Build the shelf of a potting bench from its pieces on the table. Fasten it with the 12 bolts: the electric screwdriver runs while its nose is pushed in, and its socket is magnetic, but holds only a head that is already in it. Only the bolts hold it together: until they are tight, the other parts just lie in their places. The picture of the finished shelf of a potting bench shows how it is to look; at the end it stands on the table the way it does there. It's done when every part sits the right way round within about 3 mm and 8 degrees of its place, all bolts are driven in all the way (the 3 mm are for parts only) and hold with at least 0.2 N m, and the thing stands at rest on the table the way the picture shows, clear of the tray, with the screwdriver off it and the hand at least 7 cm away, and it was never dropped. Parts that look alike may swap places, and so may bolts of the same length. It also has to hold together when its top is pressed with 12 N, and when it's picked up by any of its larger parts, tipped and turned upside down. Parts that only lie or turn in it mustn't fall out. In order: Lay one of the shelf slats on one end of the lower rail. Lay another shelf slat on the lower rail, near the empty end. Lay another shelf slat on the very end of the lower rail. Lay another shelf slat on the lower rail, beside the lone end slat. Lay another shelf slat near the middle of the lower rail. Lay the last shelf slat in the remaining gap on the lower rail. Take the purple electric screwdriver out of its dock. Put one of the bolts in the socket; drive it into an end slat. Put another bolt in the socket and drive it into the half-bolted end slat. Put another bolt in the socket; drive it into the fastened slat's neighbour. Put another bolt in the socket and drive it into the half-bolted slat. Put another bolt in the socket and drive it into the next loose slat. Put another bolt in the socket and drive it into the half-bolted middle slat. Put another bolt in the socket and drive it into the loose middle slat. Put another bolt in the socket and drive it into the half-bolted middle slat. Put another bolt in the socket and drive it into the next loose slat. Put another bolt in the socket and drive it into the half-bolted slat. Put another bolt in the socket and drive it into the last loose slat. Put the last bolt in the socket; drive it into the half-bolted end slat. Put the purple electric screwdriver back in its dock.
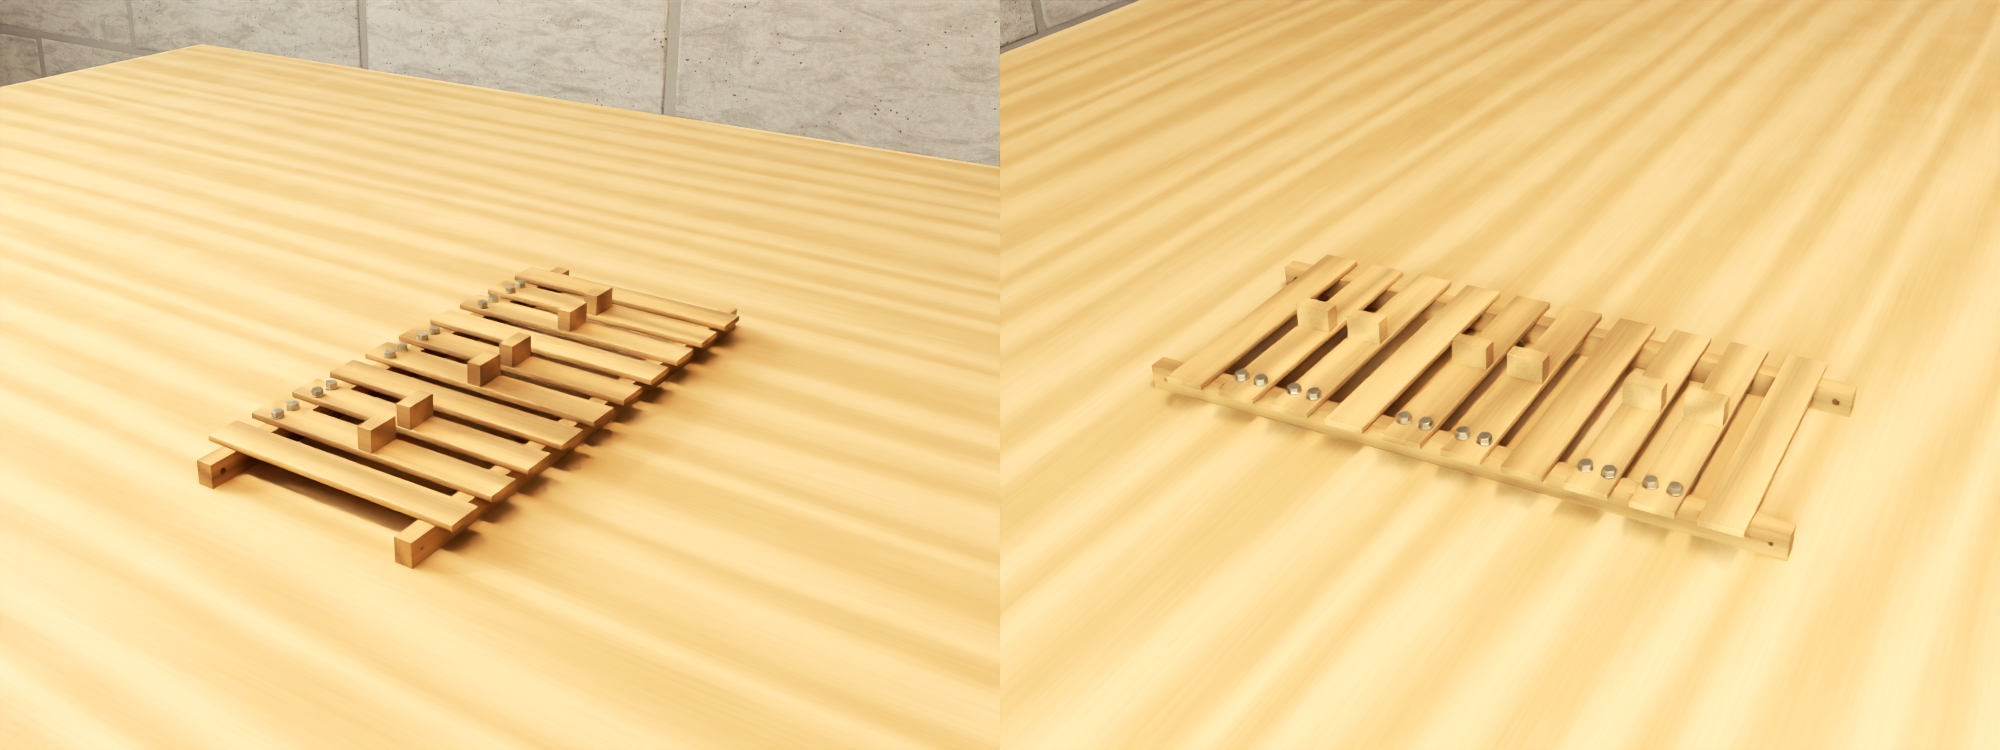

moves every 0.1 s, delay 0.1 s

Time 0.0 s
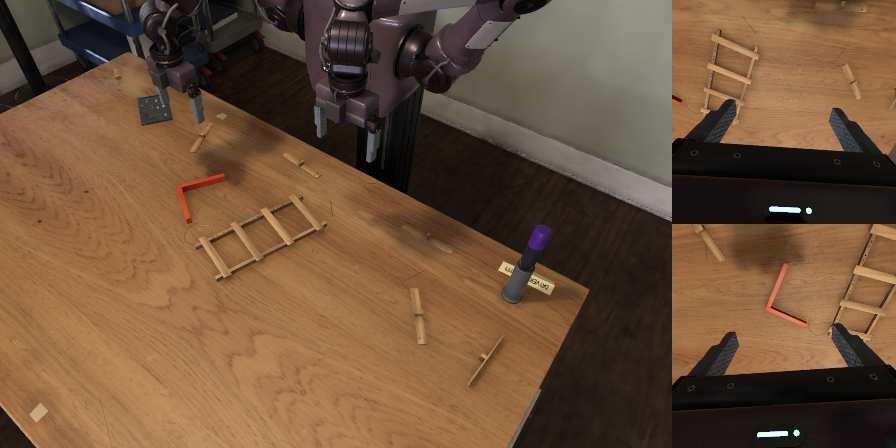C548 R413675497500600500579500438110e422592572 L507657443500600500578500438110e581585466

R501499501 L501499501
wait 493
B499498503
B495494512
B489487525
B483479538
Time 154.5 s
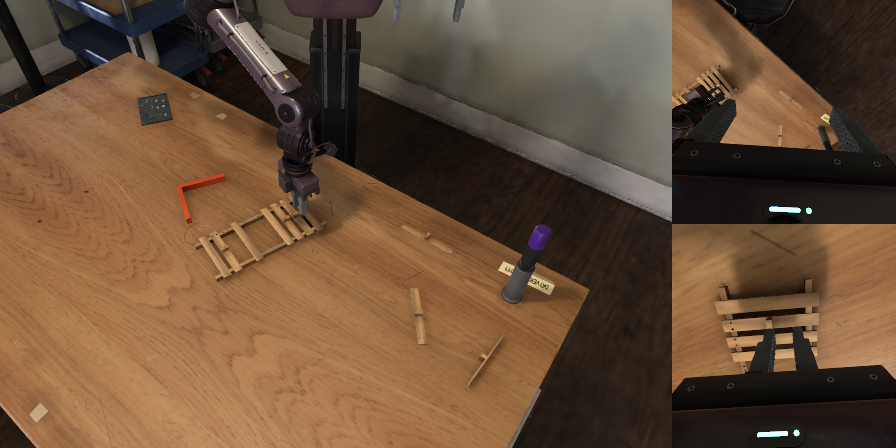C548 R482725464500600500556500417019e440616510 L550621499500600500600500495110e598547559

B539539501
B542542501
B545545501
B547547501
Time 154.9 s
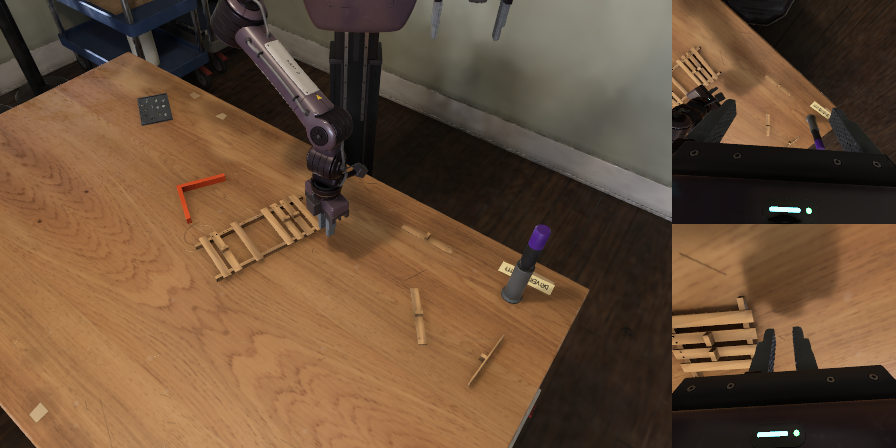C548 R499725446500600500556500417019e456616492 L568621481500600500600500496110e615548542

B547547501
B547546501
B545544501
B542541501
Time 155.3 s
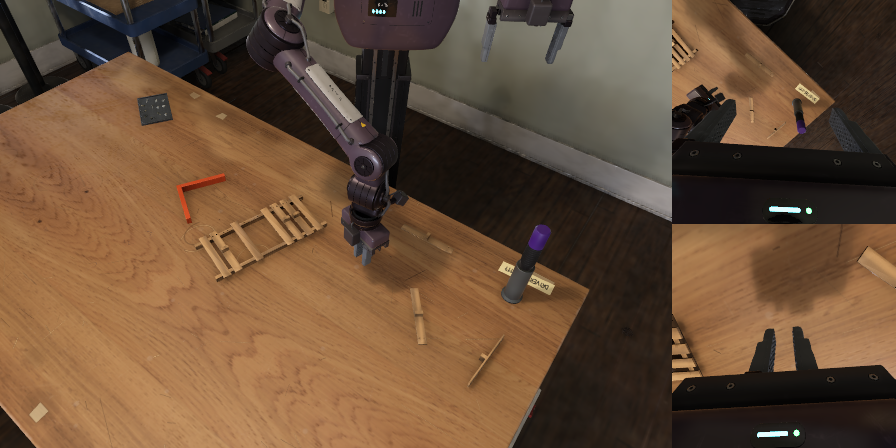C548 R520725424500600500557500418019e476616470 L588621459500600500600500496110e635548521

B537538500
B532533500
B527527501
B521520501
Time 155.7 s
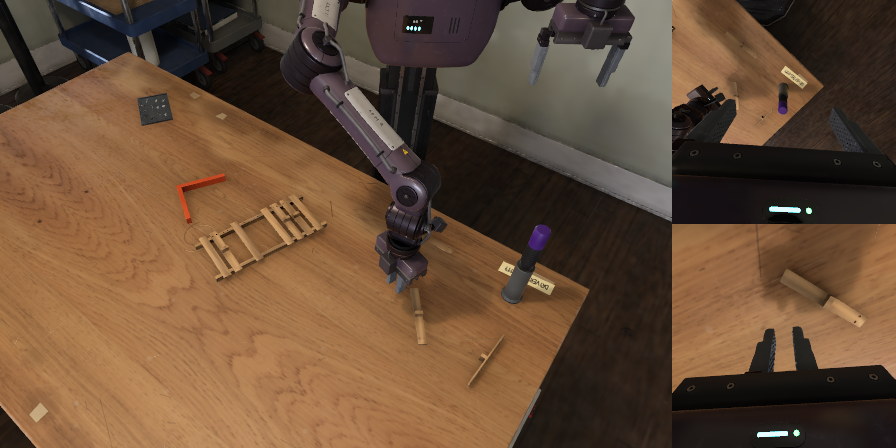C548 R536725406500600500557500418019e492616453 L604621442500600500600500496110e651548504

B514513500
B506506500
hold
R499498503499500500500
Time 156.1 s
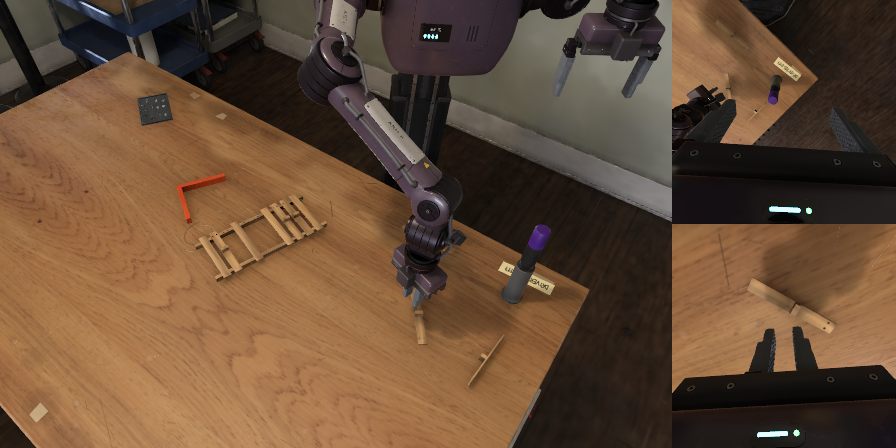C548 R543725399500600500557501418019e498616446 L611621435500600500600500496110e657547497

hold
hold
R500501499
hold
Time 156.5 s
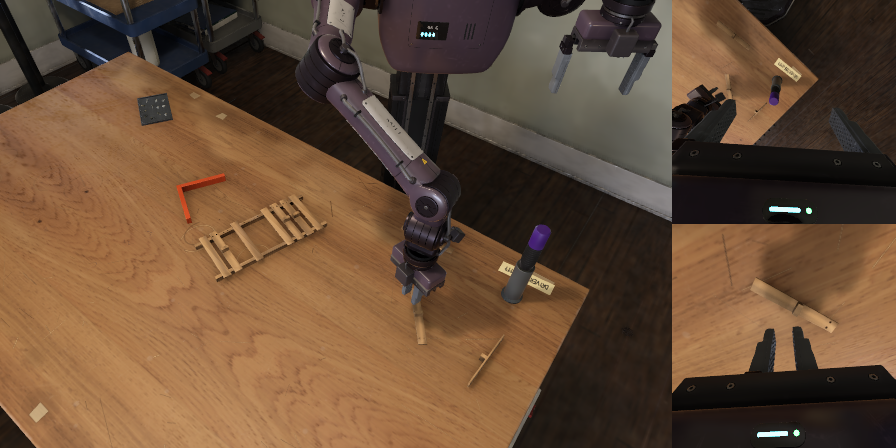C548 R542725400500600499557500418019e498616446 L610621436500600500600500496110e657548497

hold
hold
hold
hold
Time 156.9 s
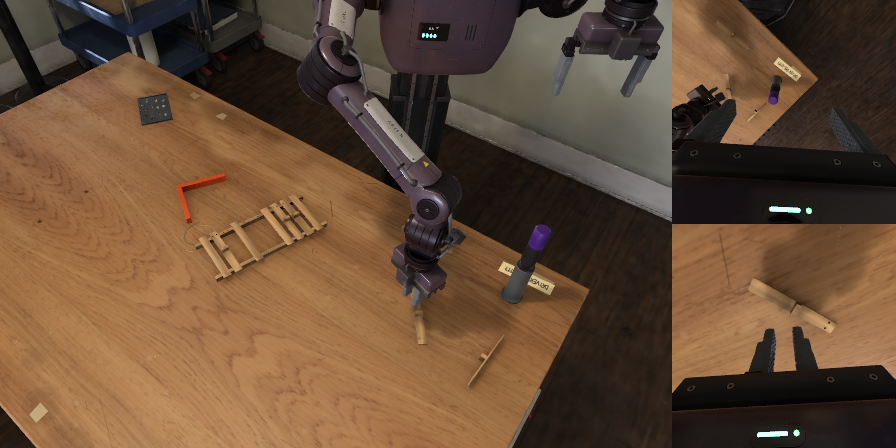C548 R542725400499600500557500418019e498616446 L610621435500600500600500496110e657548497

hold
hold
hold
hold
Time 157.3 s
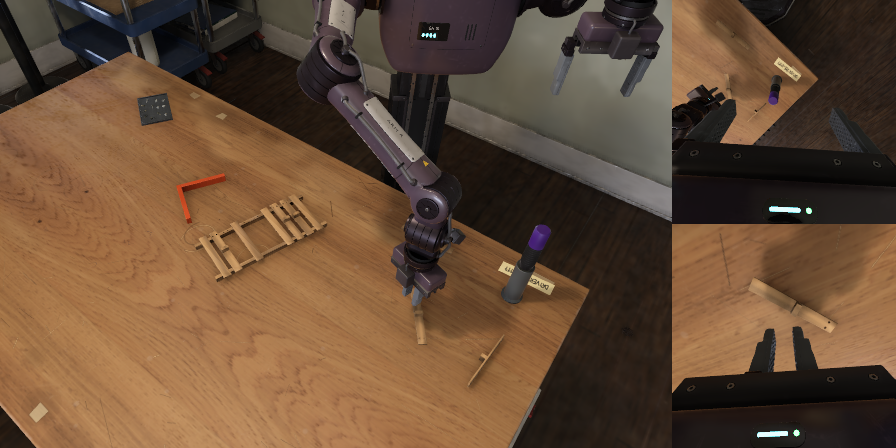C548 R542725400499600500557500418019e498616446 L610621435500600500600500496110e657548497

hold
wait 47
R499498501 L499498502
R499494501 L499495502
R500489501500503499500 L500491506
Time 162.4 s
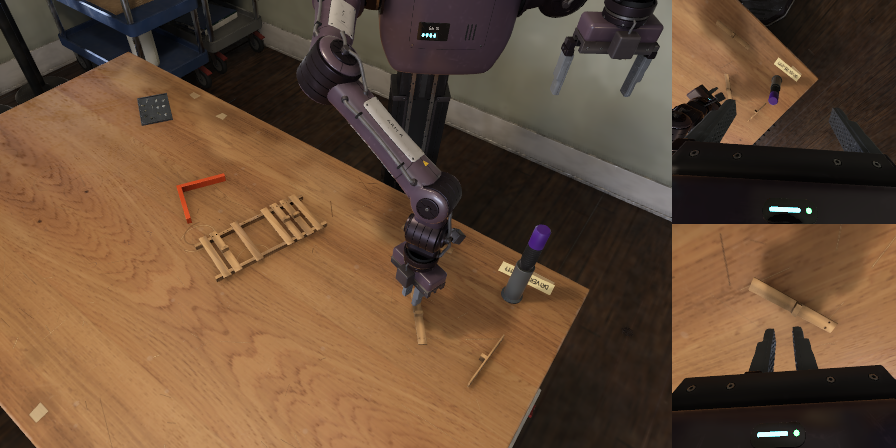C548 R542725400499600500557500418019e498616446 L610621435500600500600500496110e657547497

R502485500499510498500 L502489515500499500500
R504483498498519497500 L505495524500498500500
R507487495497531496500 L511510531500497500500
R510492493497539494500 L515526531500496500500e524515517
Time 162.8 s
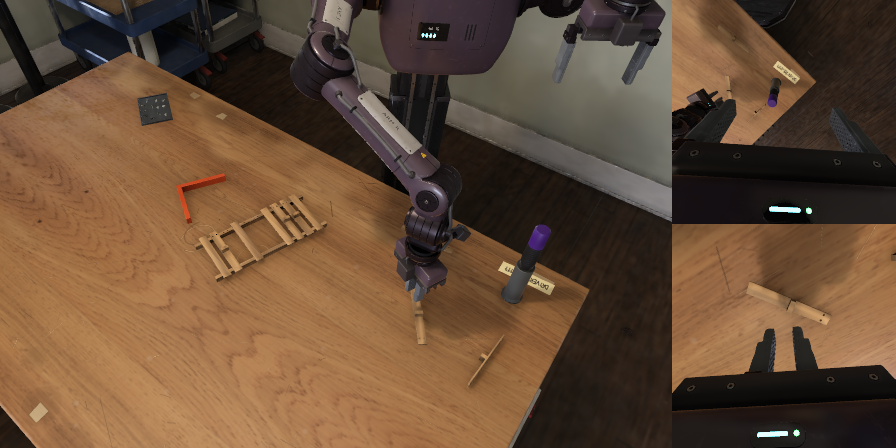C548 R543719399502600498543497410019e495614446 L612618441500600500600500498110e660548502

R511496492498542492500 L517536524500495500500
R510498492498543491500 L516541515500495500500
R509500492499543490500 L515544507500494500500
R511501492500542489500 L514545502500494500500
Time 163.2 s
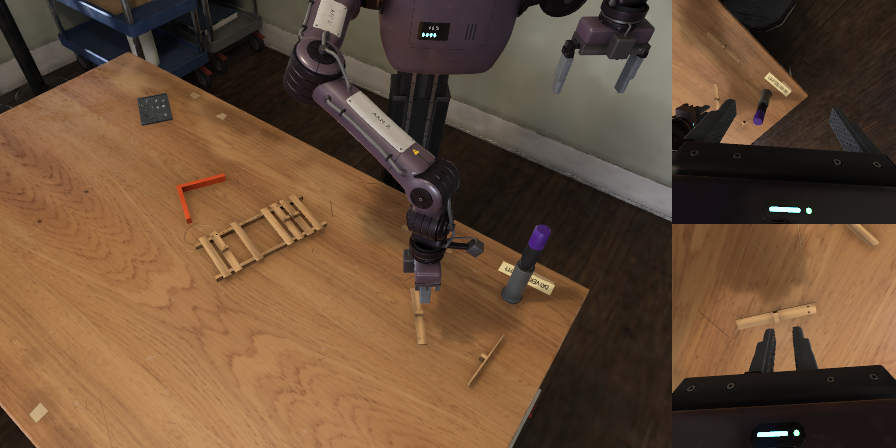C548 R548717395509599491482492402019e491618448 L619633451499600500600501505110e671556507

R511501492501542489500 L514544497500495500500
R511500493502542488500 L514542492500495499500
R510500493503542487500 L512541486499495499500
R509501492504541486500 L510538481499495500500e500511474
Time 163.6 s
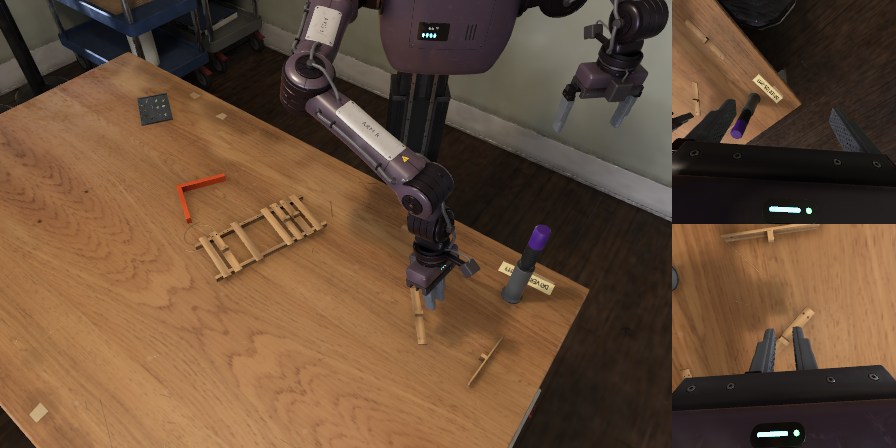C548 R553717391518597483426502433019e488626450 L626653449500600500599500513110e677564502

R510501492505541485500 L508530478500496500500
R510501492506541485500 L506522477500497500500
R510501493506540484500 L503514479499498500500
R511501493507539483500 L500508483
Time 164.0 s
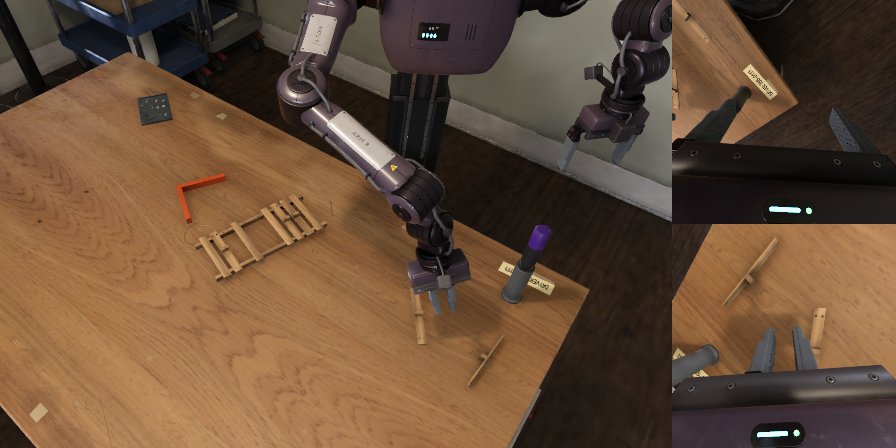C548 R558718387526594476404525491019e486634452 L630667439499600501598500519110e676567491

R511501493508539482500 L499503489
R511501493509539482500 L499501494
R510502493510538481500
R510502493511537480500 L499499500
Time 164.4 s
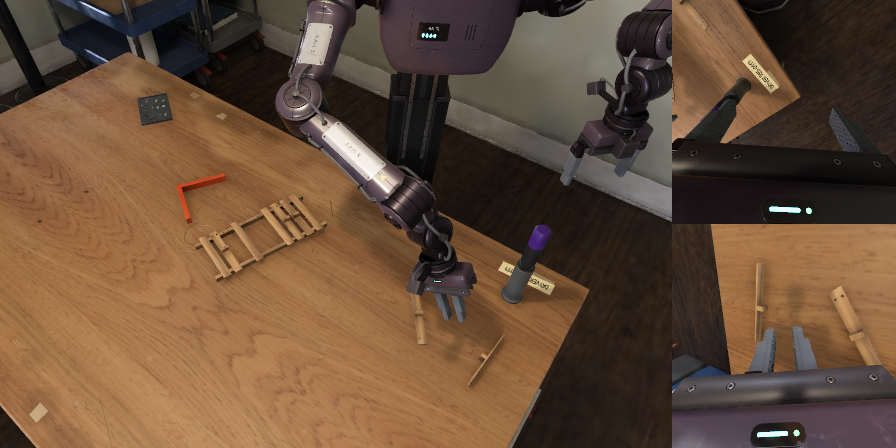C548 R563719383534589469426546549019e486643457 L630670434499600500598501520110e673567487

R510502493512537480500
R510502492512536479500
R510502492513535478500
R510502493514534478500
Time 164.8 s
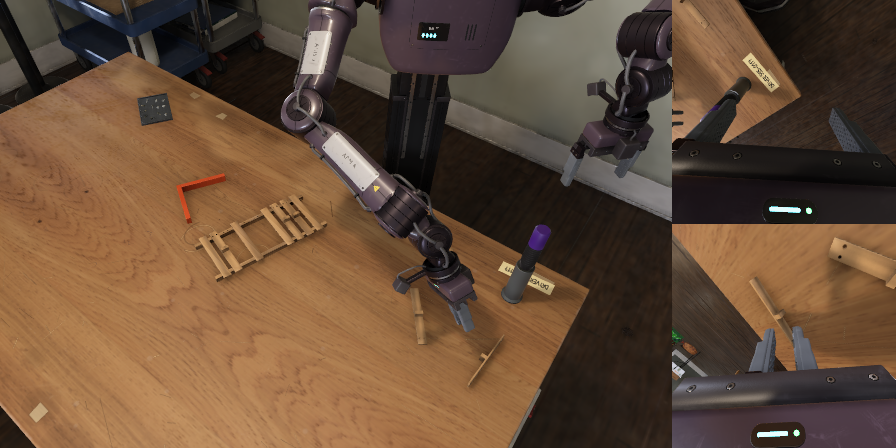C548 R567720379542583463480548585019e488652462 L630670433499600500598501520110e673567486

R510503493514534477500
R510504493514532477500
R509504494513527480500
R507504495511522483500
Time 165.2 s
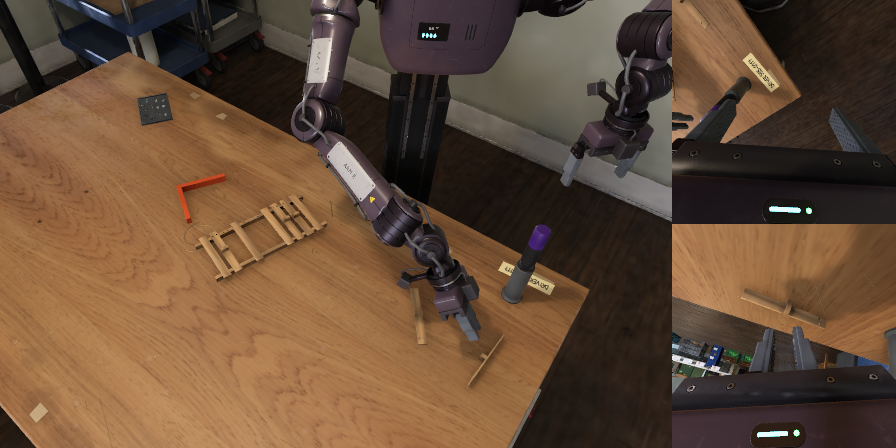C548 R572722376549576457540525588019e493661468 L630670433499600500598501520110e673567486

R505506497509517486500
R503508499506511490500
R501508500503506495500
R500505500
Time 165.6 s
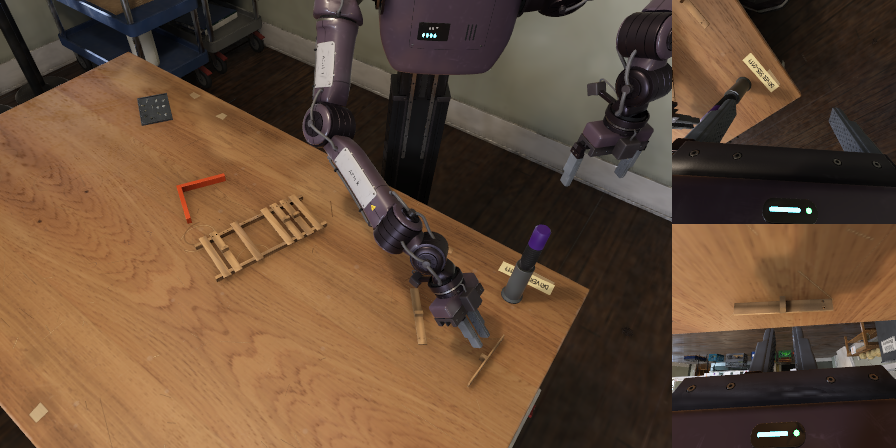C548 R575726374552571453565501576019e498665471 L630670433499600500598501520110e673567486

hold
hold
hold
hold
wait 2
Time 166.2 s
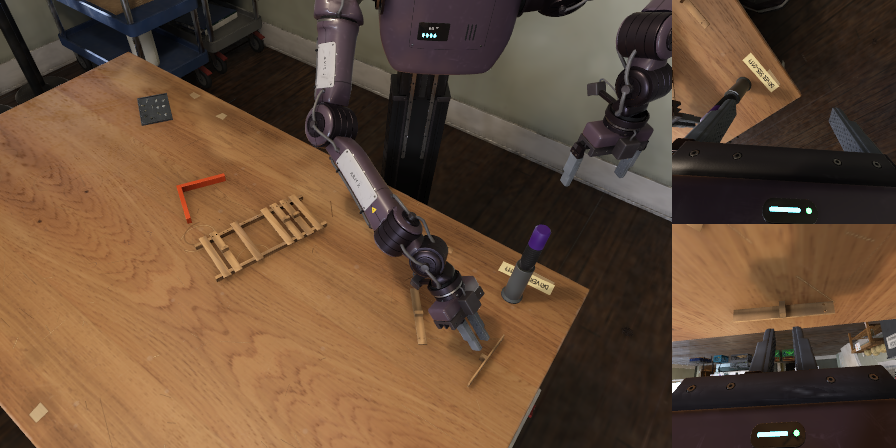C548 R575727374552571453567500575019e499665471 L630670433499600500598501520110e673567486

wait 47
R499500501
R499502501
R499504502
R499510502
R499516501
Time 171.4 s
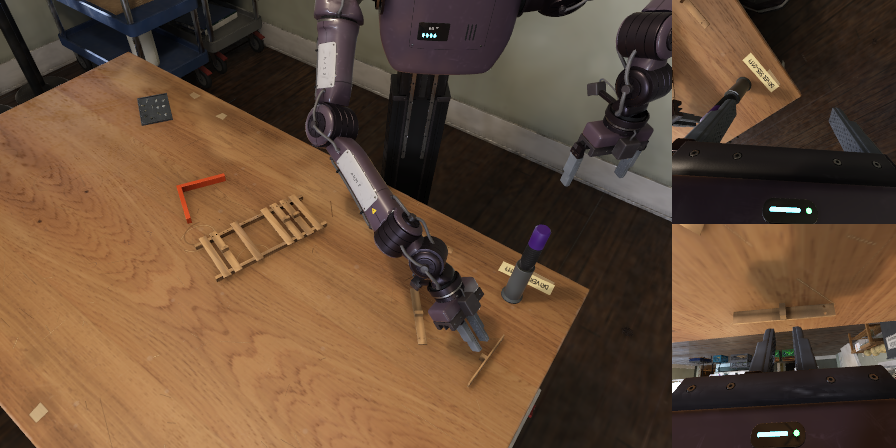C548 R575728374552571453567500575019e500665471 L630670433499600500598501520110e673567486

R501515499
R503513498
R503509498
R503506499
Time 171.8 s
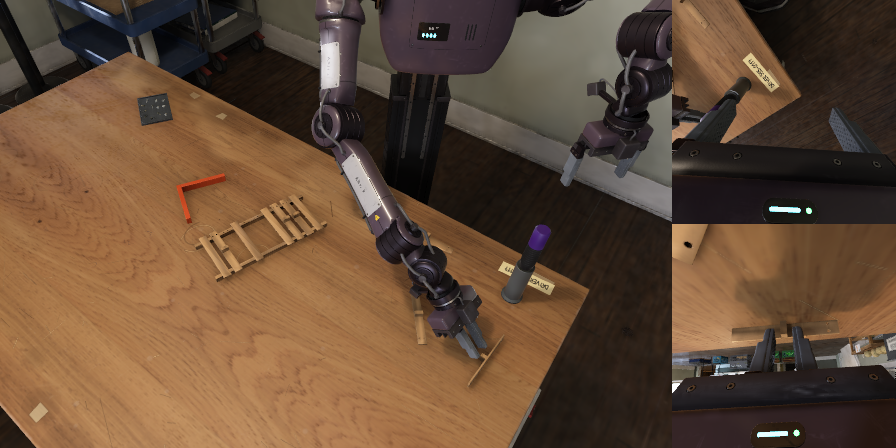C548 R576735373552571453567500575019e504664470 L630670433499600500598501520110e673567486

R501503499
R501501499
hold
hold
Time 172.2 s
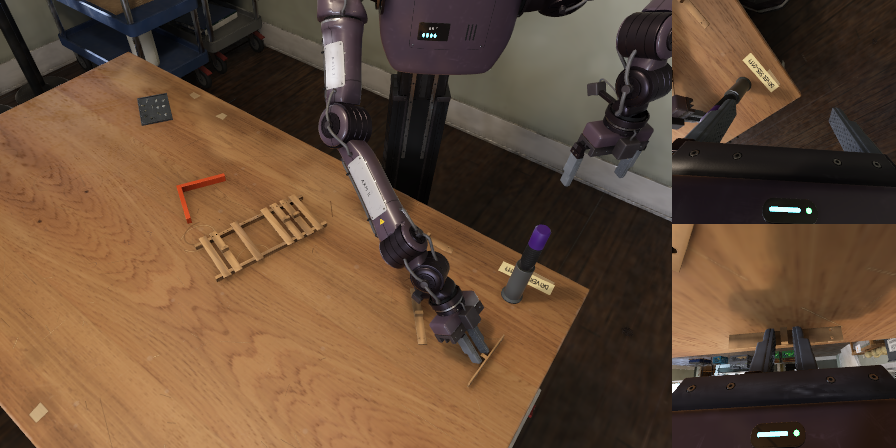C548 R577738372553571453567500575019e507663468 L630670433499600500598501520110e673567486

R499499502500501500480
hold
hold
hold
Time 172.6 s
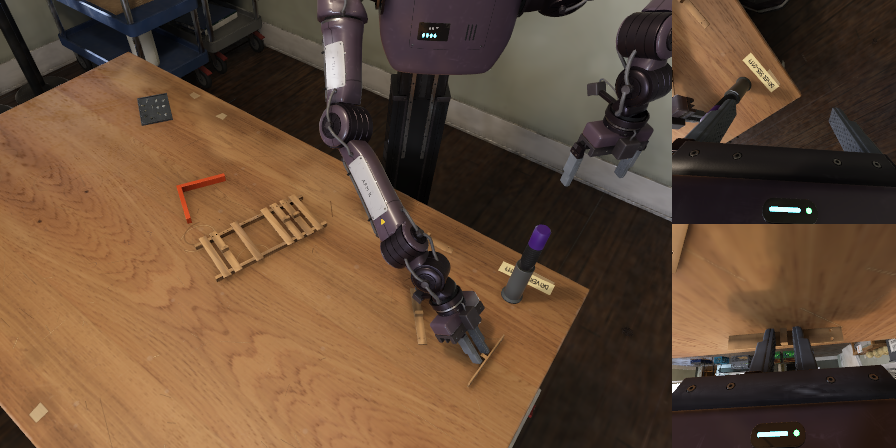C548 R577738372552571453567500574014e507663469 L630670433499600500598501520110e673567486

hold
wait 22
R499498501
R499494501
R498489502
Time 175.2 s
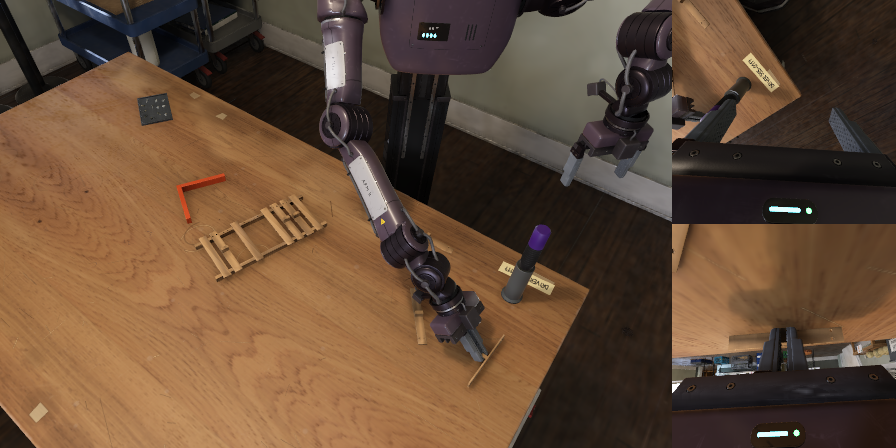C548 R577737372552571453567500574006e507663469 L630670433499600500598501520110e673567486

R494483504499499502500
R489477507498498504500
R477476513497496508500
R465478519496495513500e461501508
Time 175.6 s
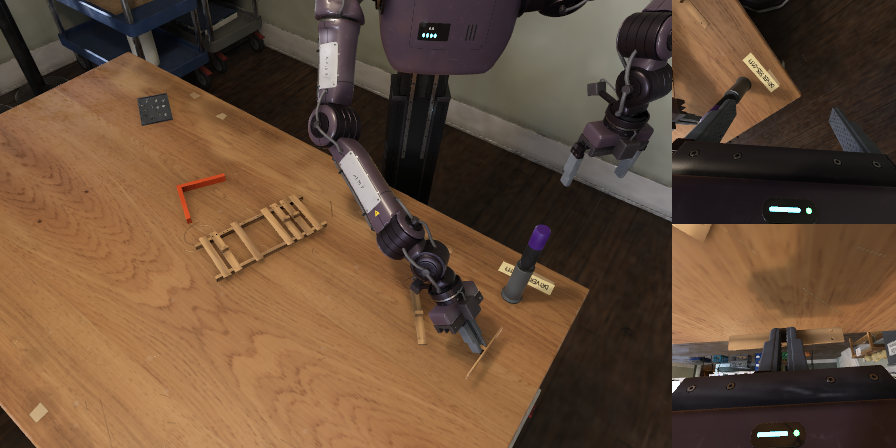C548 R574729374550573452566505575006e501665471 L630670433499600500598501520110e673567486

R459483523496494515500
R457489524496494516500
R456492523497493517500
R456494523497492517500
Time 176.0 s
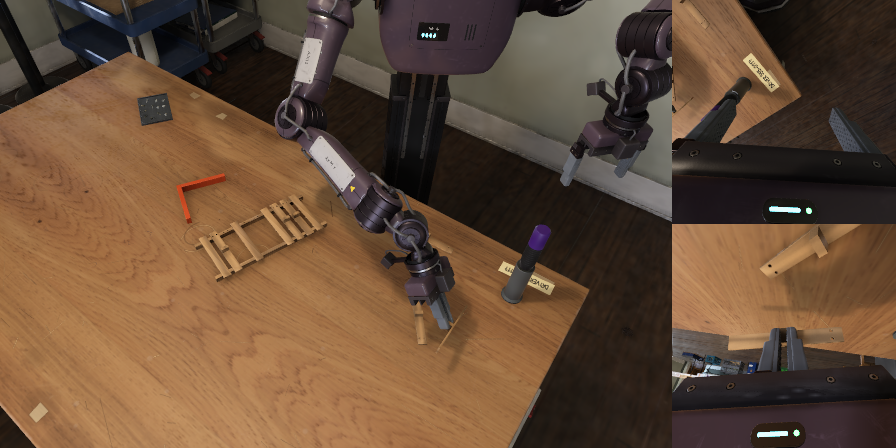C548 R556723383536580451555524580006e483665476 L630670433499600500598501520110e673567486

R455495523497492517500
R454496524498493518500
R454496524498493518500
R455496524499492517500
